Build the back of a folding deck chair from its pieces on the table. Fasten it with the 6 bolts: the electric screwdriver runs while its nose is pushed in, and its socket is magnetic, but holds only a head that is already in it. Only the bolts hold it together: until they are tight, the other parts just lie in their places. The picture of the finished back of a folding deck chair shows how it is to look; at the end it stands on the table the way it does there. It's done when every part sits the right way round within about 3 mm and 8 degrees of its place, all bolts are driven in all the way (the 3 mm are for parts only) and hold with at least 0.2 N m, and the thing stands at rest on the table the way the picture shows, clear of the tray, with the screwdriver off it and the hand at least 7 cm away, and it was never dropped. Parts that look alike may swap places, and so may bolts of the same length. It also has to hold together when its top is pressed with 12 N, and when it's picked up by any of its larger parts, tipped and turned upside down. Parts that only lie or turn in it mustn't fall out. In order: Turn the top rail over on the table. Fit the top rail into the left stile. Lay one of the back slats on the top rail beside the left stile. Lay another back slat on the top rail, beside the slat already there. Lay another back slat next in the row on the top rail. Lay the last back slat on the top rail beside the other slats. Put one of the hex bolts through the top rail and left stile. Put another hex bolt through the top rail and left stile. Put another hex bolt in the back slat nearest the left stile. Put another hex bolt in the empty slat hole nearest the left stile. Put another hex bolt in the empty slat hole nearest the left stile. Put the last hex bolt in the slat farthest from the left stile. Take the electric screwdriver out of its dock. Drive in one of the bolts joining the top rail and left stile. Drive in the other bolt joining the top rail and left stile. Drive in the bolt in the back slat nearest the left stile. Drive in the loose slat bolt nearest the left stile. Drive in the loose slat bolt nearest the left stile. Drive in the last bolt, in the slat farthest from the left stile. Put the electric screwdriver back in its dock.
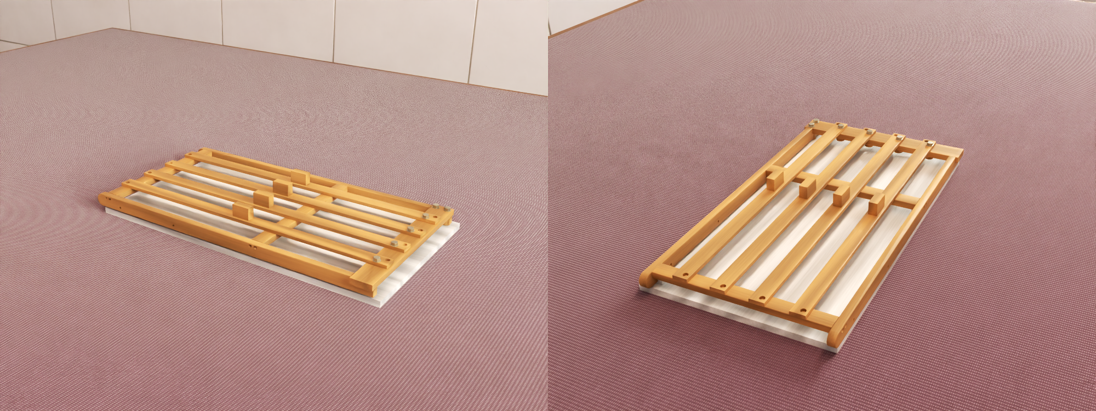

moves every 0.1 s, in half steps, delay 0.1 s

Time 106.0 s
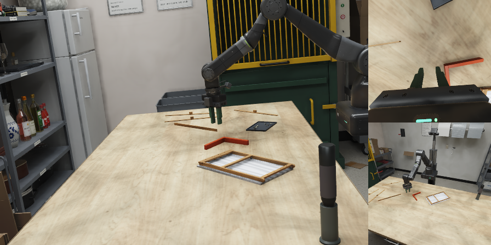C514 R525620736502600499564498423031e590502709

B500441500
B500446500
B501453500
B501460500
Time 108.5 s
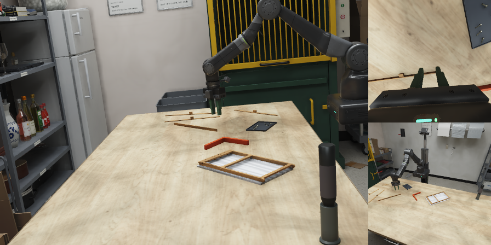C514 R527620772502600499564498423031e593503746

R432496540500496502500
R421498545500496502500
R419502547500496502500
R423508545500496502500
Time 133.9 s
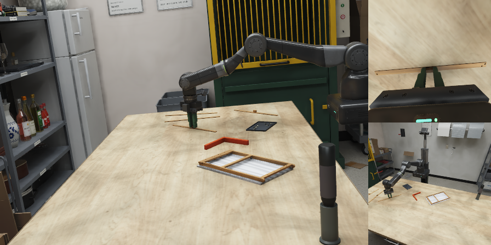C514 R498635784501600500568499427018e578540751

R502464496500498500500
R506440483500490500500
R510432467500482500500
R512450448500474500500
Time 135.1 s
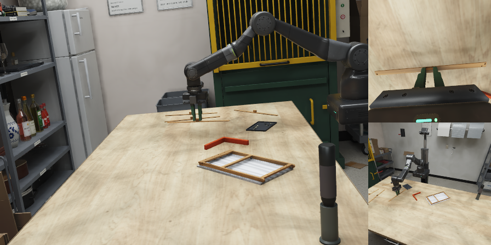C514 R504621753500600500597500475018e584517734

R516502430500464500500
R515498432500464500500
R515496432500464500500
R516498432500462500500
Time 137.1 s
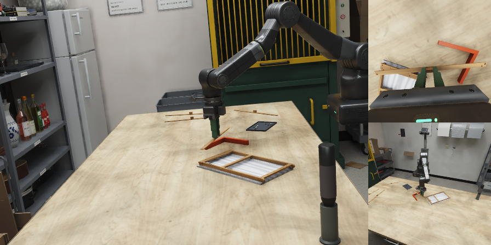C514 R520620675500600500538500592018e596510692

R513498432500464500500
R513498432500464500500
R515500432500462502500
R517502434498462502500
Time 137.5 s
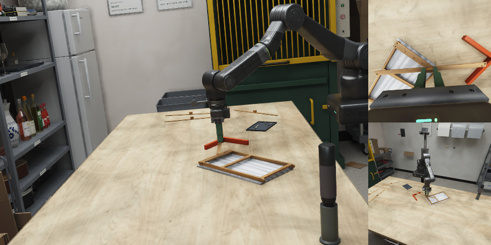C514 R523620658500600500507500600018e599514682

R516500432498464500500
R515498432500464500500
R515496432500464500500
R515496432500464500500
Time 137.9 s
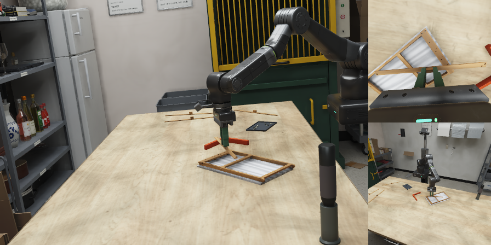C514 R526621644500600499482500598018e601517676

R515496432500462500500
R517498434500462500500
R517500434498464502500
R515512438498466502500
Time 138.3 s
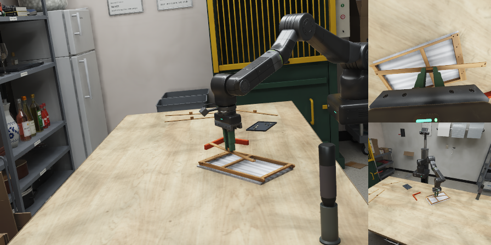C514 R529621629500600500454500589018e603523668

R514524448500470500500
R509528471500484500500
R503522492
R502512502498498500500
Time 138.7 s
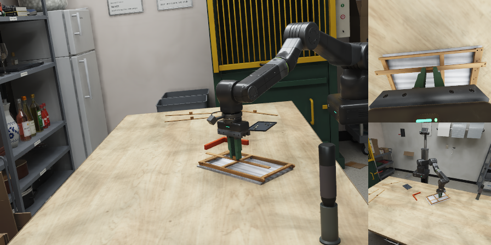C514 R531625618500600500437500578018e605530662

R502506502
hold
hold
R502498502
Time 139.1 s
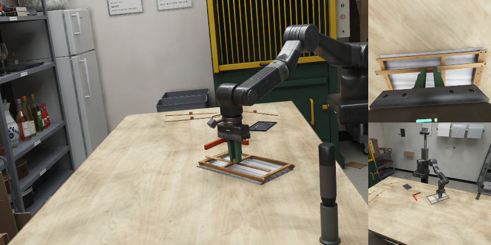C514 R531628618500600499436501577018e604532662

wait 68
R500500502
R498504502502500502500
R496506502
R496506502
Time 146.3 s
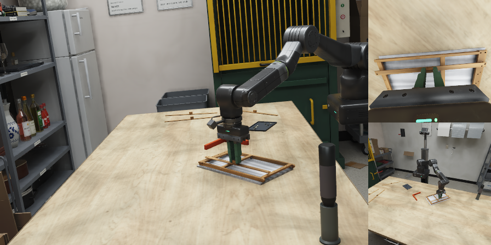C514 R531629618499600500436500577018e604533662

hold
hold
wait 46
R502500502
R502502502
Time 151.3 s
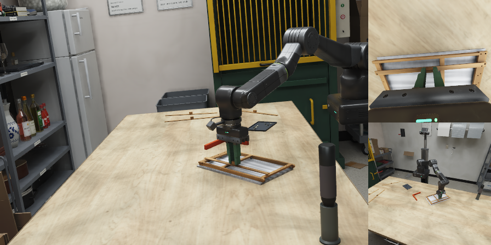C514 R530629618499600500436499577018e604534662

R500506502
R500506502
R502506502
hold
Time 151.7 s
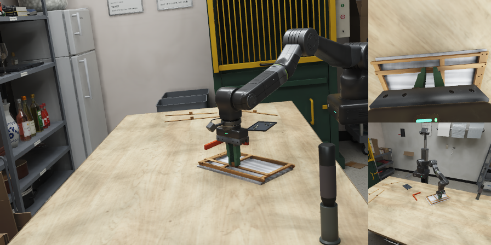C514 R530630618499600500436499577018e603535662

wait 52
R502502502500500500513
hold
hold
hold
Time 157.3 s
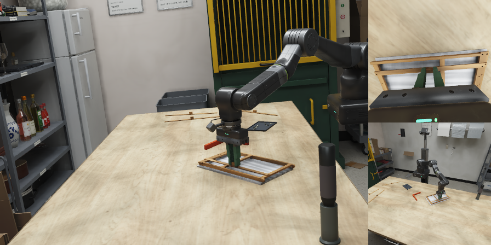C514 R530631618499600500436499577018e603535662

hold
hold
hold
hold
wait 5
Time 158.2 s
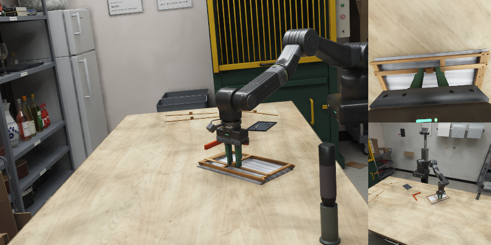C514 R530631618499600500436499577031e603535661

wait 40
R502496502
R502488502
R502476502
R506458517
R513444541
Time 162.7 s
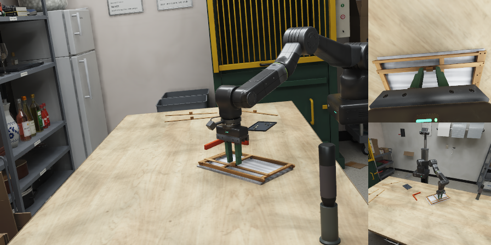C514 R530627619499600500436499577031e604531663

R518450568
R522472588
R525488596
R525494600
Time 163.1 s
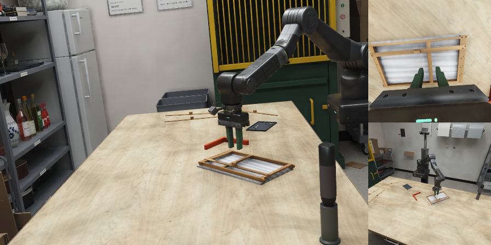C514 R534620634499600500436499577031e606517669

R526496602
R526498602
R527498600
R527498598
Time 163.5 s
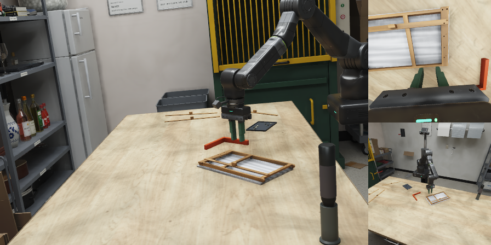C514 R539620657499600500436500577031e607503680

R527500598
R525502600
R523500600
R525498600
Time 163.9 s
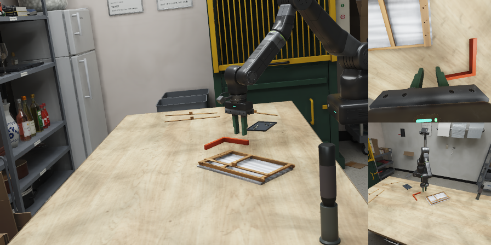C514 R545620681499600500436500577031e607493694

R527496600
R527494600
R529496599
R529498599
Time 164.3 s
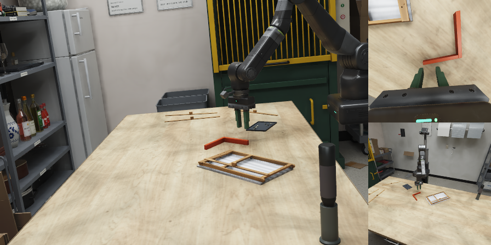C514 R551620703499600500436500577031e608488706

R527500598
R523500598
R521502600
R525500600
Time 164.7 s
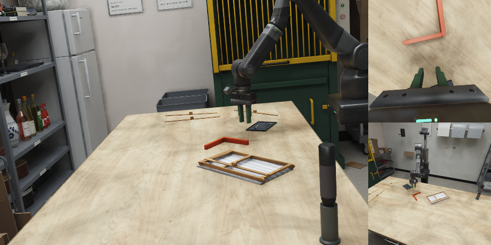C514 R556620725499600499436500577031e608485718

R527500600
R527500600502500500500
R527500600
R525498598
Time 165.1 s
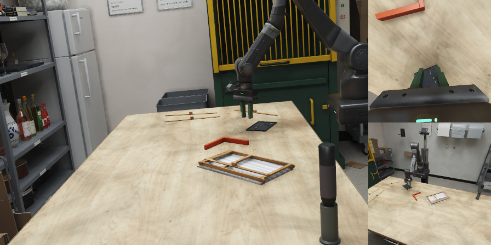C514 R561620747499600500436499577031e608483731

R525496598
R523496598
R525498600
R527498600
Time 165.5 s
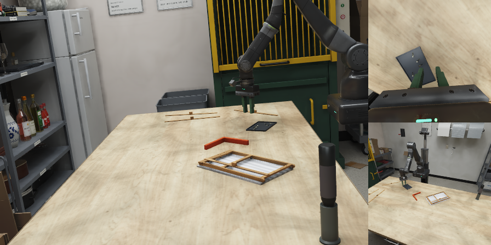C514 R567620769499600500436499577031e610483744

R527496598
R525498598
R523498598502500498500
R525498598
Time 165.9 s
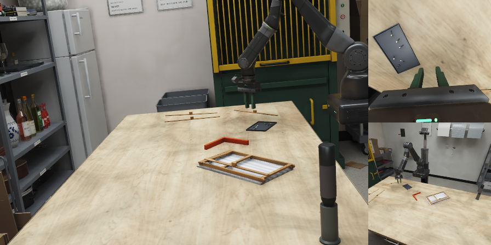C514 R571620788499600500436500577031e612484755

R527498598
R527498598
R525500598
R525500596
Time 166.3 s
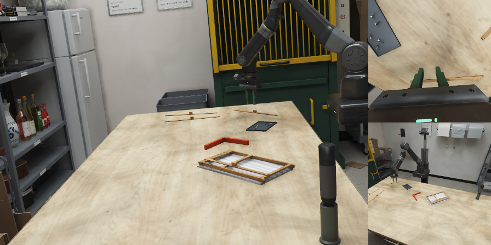C514 R577620810500600500436500577031e614486768

R523502594
R522506590
R518510566
R510514531
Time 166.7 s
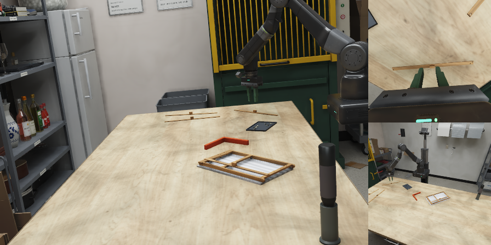C514 R582622832500600500436500577031e617493783

R503512510
R502508504
hold
hold
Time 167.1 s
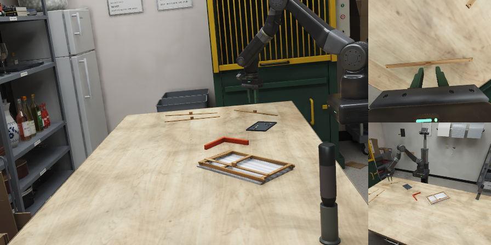C514 R582624834500600500436500577031e617494784

R502498498
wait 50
R502500498500500500497
R504510498
R504524498
R506540497
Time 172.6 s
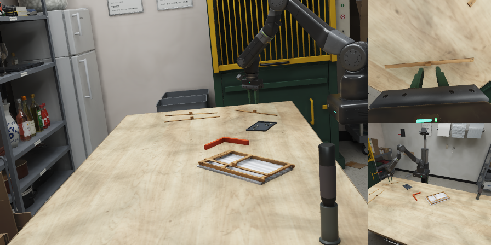C514 R583626834500600500436500577028e616496785

R506548497
R504536498
R504520498
R504510498
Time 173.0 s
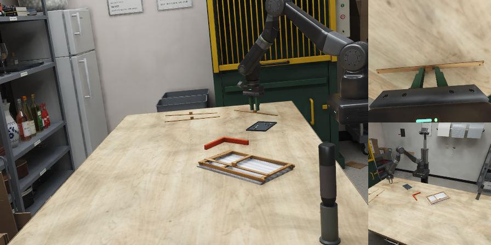C514 R583634834500600500436500577028e613500787

R502506498500500500503
hold
hold
R502498498500500500497
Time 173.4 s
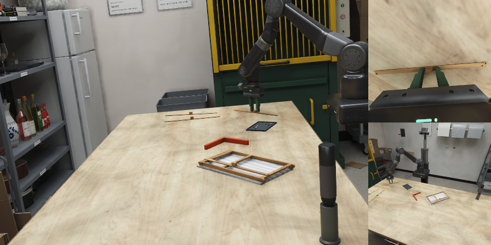C514 R583636834500600500436500577031e613502788

hold
hold
hold
R502498498500500502497
hold
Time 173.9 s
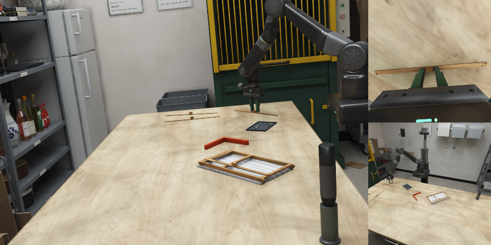C514 R583636834499600500436500577025e613502788

R502498498500500500497
hold
R500498498500500500497
hold
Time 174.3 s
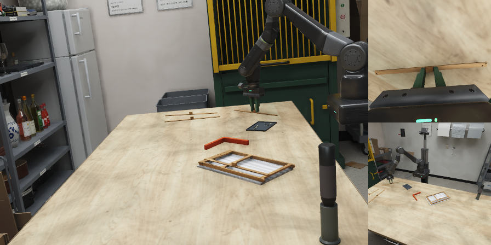C514 R583636834500600500436500577019e613502788

R502498500500500500497
hold
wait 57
R502496498
R500486498
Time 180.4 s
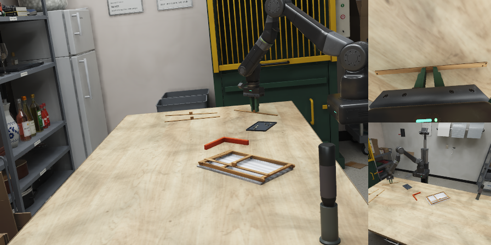C514 R583636834500600500436500577018e613502788

R499470494
R498448482
R494432466
R487446441
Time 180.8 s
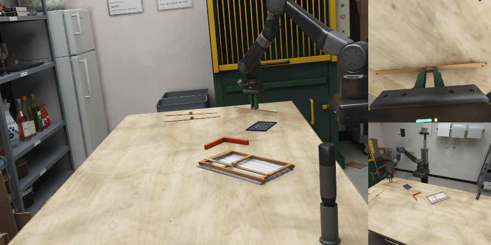C514 R583627831499600500436500577018e616494783

R481468418
R479486404
R480496398
R478498398
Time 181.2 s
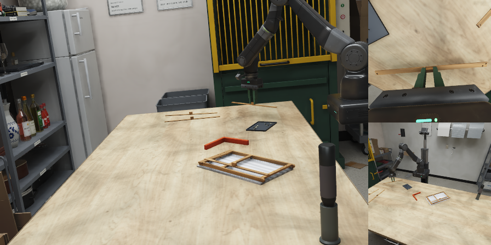C514 R579621816500600500436500577018e615489773

R478498398
R478496398
R480496398
R480498398
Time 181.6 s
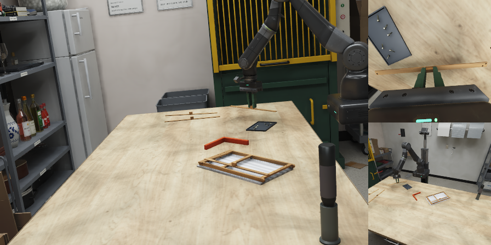C514 R573621791500600500436500577018e611484756

R480498398
R479498400498500500500
R477498402
R479498402
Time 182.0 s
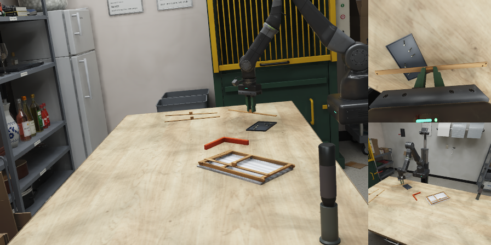C514 R569621771500600500436500577018e610483746

R481498402
R483498401
R481498404
R481496404
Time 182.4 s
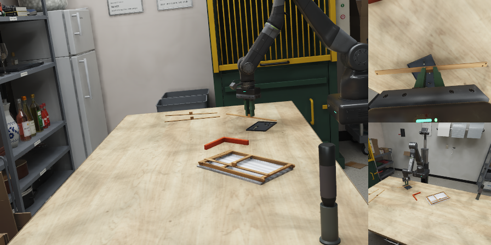C514 R564621746500600500436500577018e609483729

R481496404
R479498404
R477498404
R479496402
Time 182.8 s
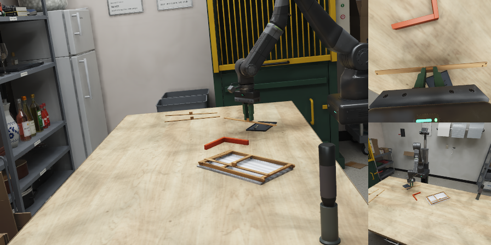C514 R559621725500600500436500577018e609484716

R479496400
R479498400
R481502402
R481502402498500500500
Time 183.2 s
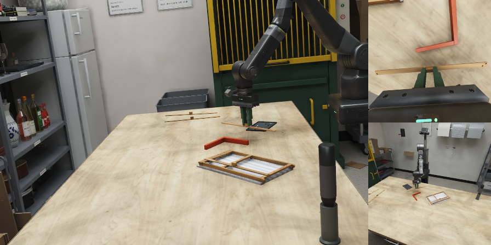C514 R555620705500600500436500577018e609487706

R481502402
R481500404
R479496406
R479494406
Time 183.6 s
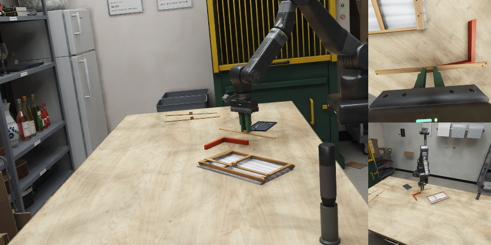C514 R550621683500600500436500577018e609492695

R477496404
R477498404
R479498404
R481498404
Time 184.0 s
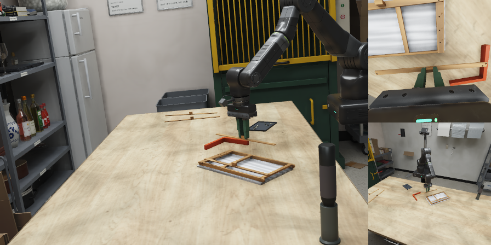C514 R544620659500600500436501577018e608501681

R481500404
R481502404
R481504404
R482514411
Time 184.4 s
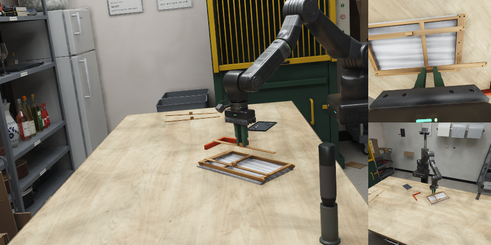C514 R540621637500600500436501577018e608512670

R484524425
R491524457
R499520488
R502512502
